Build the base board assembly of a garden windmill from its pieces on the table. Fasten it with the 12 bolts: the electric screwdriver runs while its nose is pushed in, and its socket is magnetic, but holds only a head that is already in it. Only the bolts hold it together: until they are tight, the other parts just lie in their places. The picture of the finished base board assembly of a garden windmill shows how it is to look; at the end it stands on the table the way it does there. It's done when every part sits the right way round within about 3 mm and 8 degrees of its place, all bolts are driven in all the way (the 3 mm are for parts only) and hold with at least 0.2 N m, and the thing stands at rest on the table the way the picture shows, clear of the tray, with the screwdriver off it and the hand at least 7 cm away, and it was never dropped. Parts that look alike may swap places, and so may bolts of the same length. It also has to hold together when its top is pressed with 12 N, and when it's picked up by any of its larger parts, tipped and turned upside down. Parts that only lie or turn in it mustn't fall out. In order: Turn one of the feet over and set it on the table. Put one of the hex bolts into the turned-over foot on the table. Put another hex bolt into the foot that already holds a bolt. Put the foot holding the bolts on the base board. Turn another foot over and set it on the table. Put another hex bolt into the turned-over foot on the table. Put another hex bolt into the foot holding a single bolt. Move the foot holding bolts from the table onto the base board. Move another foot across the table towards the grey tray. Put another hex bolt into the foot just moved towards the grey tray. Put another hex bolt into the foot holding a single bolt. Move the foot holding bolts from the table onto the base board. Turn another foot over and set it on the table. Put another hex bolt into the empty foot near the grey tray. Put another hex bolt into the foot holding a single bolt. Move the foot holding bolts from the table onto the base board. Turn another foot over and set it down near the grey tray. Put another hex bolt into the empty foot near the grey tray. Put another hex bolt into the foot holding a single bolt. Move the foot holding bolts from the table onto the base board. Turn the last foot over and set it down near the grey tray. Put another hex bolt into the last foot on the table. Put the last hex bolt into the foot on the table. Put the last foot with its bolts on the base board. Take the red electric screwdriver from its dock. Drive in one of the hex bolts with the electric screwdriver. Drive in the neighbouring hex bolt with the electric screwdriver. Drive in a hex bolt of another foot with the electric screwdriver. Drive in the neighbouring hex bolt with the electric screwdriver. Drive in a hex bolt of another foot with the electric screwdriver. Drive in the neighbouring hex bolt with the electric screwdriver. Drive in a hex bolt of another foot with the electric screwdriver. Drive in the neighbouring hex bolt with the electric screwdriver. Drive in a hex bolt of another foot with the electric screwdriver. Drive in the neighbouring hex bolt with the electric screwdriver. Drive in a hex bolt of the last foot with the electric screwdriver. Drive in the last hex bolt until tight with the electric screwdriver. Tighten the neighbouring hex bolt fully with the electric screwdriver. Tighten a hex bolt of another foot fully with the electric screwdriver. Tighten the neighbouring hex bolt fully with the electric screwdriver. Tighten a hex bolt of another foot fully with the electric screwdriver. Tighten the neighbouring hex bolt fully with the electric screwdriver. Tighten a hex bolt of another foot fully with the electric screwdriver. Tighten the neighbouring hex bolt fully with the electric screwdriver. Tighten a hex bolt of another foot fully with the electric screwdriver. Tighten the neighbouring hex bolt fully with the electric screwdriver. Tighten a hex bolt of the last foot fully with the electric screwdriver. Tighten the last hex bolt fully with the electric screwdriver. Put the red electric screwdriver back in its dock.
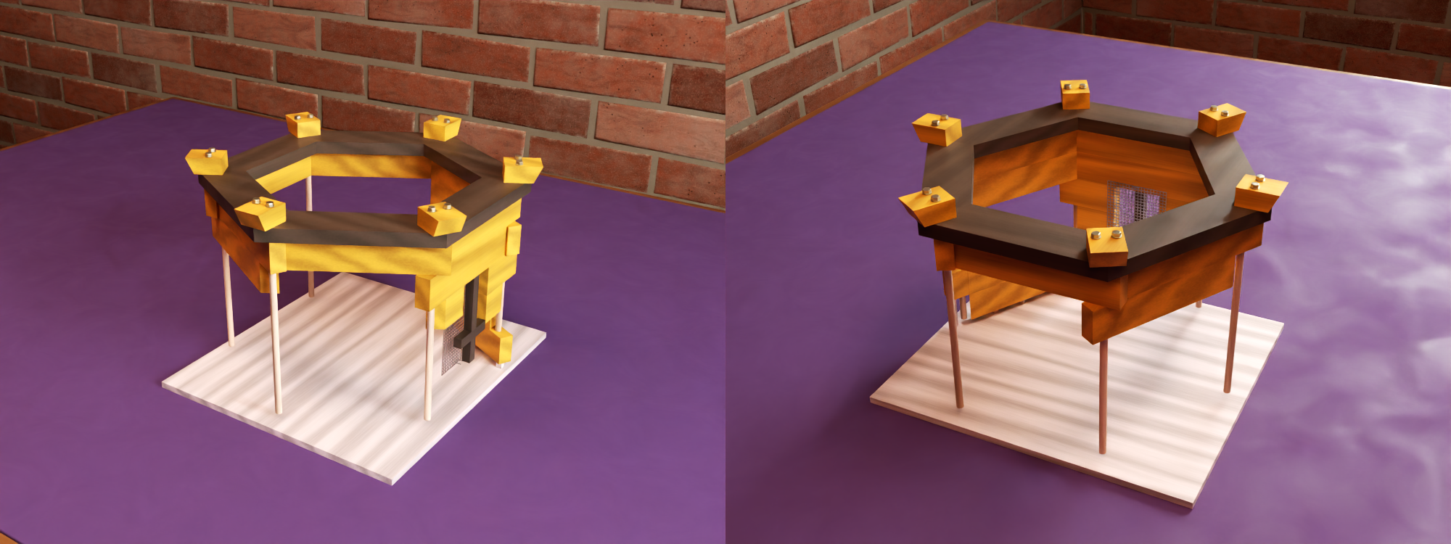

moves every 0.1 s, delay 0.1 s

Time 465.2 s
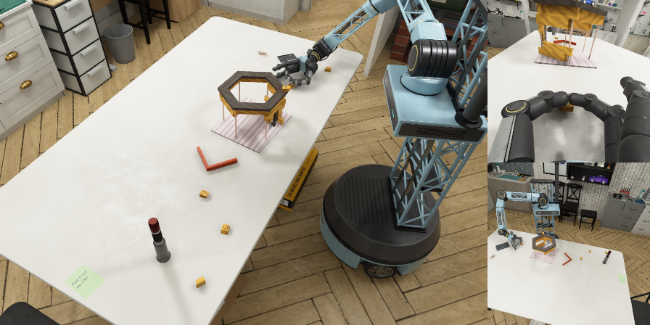C547 R562776646436523426423492564000t500487658i530600673m500509660r470600673e682675678

R501501500
R501502500
R500501500
hold
